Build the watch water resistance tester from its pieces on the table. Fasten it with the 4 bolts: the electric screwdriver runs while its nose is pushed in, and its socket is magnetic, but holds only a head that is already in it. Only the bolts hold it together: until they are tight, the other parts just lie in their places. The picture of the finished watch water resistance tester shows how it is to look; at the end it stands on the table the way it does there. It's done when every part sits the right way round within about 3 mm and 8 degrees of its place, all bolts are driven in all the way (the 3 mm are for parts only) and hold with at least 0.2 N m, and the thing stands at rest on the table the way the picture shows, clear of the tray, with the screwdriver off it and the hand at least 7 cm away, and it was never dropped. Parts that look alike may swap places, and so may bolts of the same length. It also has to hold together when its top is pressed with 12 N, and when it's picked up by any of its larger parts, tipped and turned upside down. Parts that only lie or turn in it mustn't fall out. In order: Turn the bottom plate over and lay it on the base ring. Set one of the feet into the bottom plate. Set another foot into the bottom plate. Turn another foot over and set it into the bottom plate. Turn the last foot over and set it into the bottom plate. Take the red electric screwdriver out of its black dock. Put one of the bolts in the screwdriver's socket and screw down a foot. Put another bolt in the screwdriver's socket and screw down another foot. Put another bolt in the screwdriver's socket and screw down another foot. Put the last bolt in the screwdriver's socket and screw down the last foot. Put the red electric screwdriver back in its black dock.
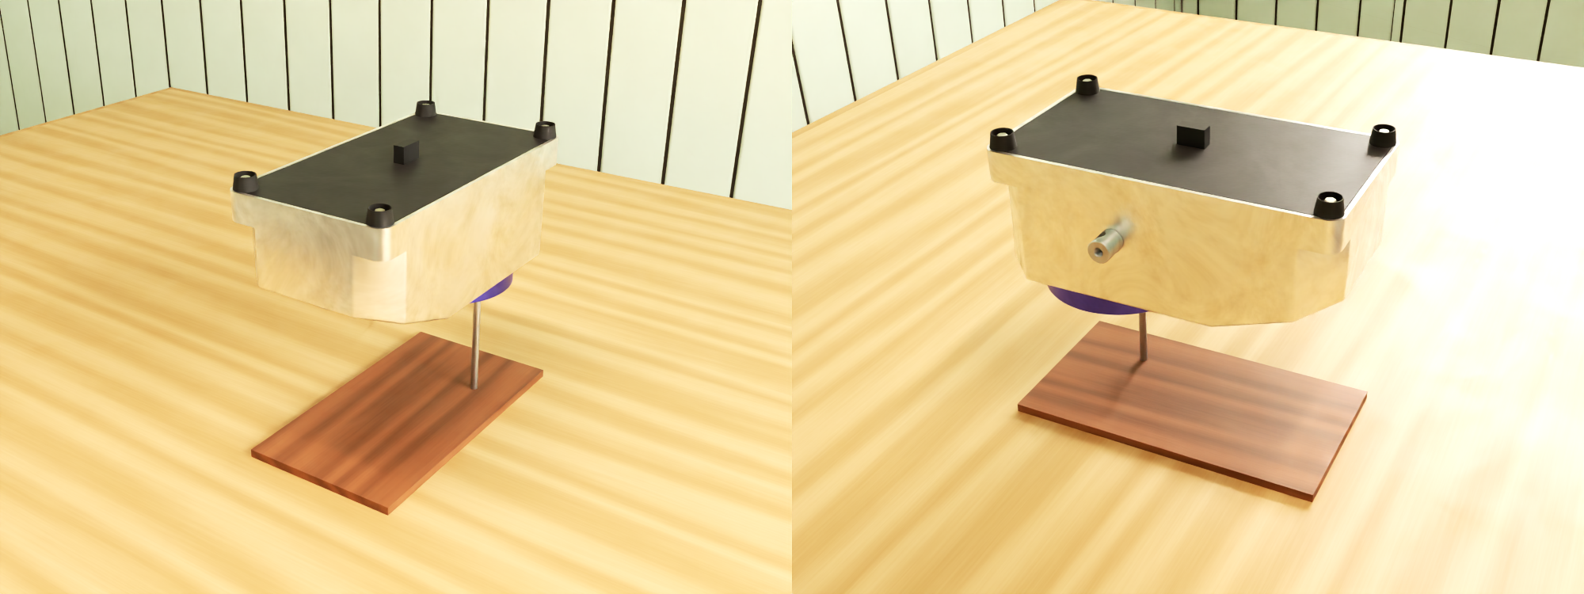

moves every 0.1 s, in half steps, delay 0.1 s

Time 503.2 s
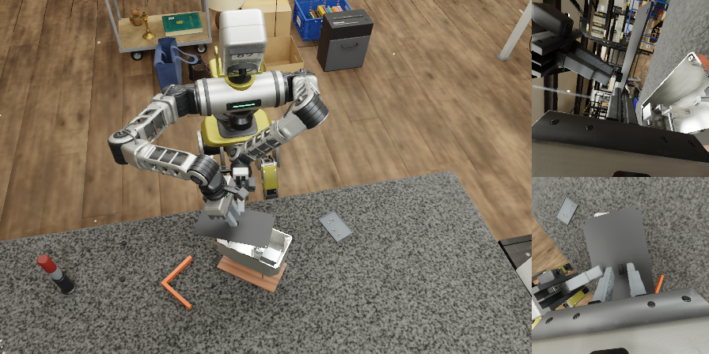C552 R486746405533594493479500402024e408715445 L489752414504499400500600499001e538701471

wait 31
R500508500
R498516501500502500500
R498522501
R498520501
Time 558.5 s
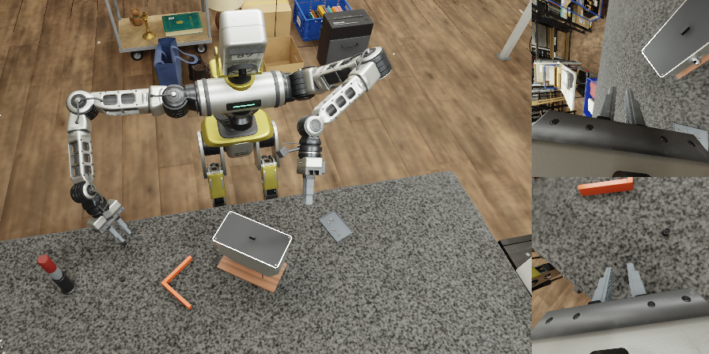C552 R386815427544586476451500413024e357732503 L536736413498564423488576563016e587686506

R492540503
R501522502
hold
R500500500
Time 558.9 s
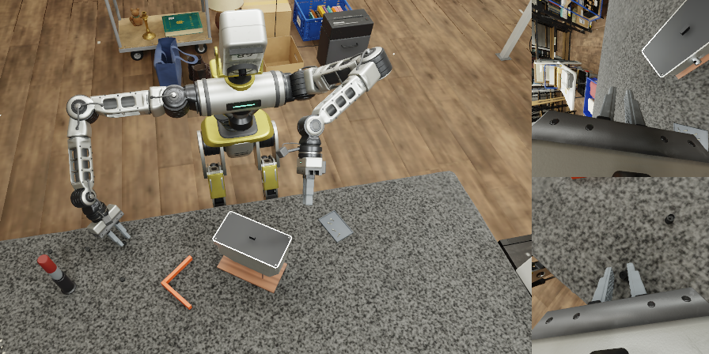C552 R385820427544586476452500413024e357733501 L536736413498564423488576563016e587686506

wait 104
R500502500
R497510500
R496518501501500502500
R496518501
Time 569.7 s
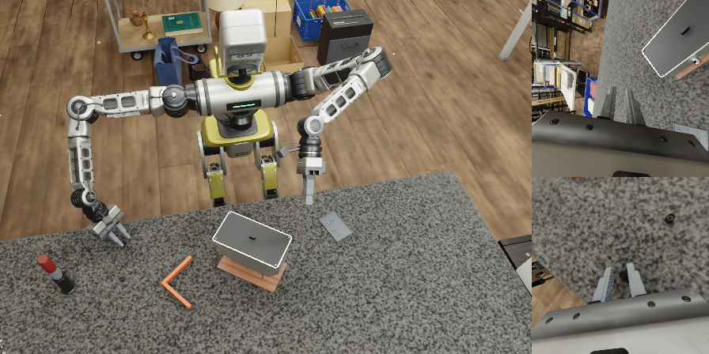C552 R385822427544587476451500413024e357734500 L536736413498564423488576563016e587686506

R500514500
R500512500
R500510500
hold
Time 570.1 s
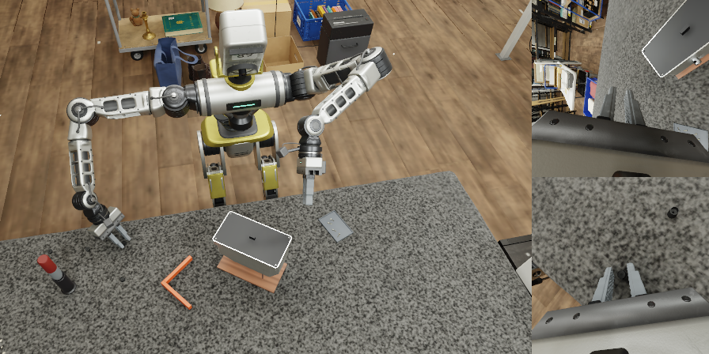C552 R385825427543587476452500413024e358734499 L536736413498564423488576563016e587686506

R500502500500500500487
hold
hold
hold
